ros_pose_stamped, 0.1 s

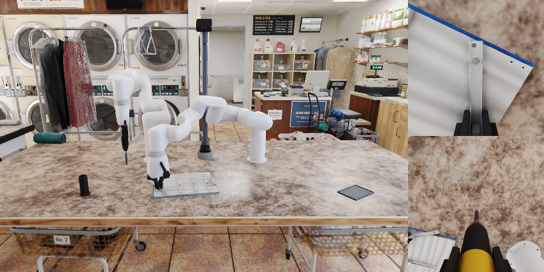R 300 -430 250, 0 1 -100, -91 -42 0, 35. L 473 -230 35, 0 0 -100, 56 -83 0, 11. Camera 1715 -6 627, -96 0 -27, 0 100 0
right_pose: {position: {x: 0.3002, y: -0.4301, z: 0.2504}, orientation: {x: -0.843, y: 0.537, z: 0.000, w: 0.003}}
right_gripper: {position: 0.0353}
left_pose: {position: {x: 0.4726, y: -0.2303, z: 0.0347}, orientation: {x: -0.956, y: -0.293, z: 0.002, w: 0.001}}
left_gripper: {position: 0.0110}

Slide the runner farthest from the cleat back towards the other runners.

right_pose: {position: {x: 0.3002, y: -0.4301, z: 0.2515}, orientation: {x: -0.843, y: 0.537, z: 0.000, w: 0.003}}
right_gripper: {position: 0.0000}
left_pose: {position: {x: 0.4716, y: -0.2305, z: 0.0357}, orientation: {x: -0.956, y: -0.293, z: 0.001, w: 0.002}}
left_gripper: {position: 0.0000}
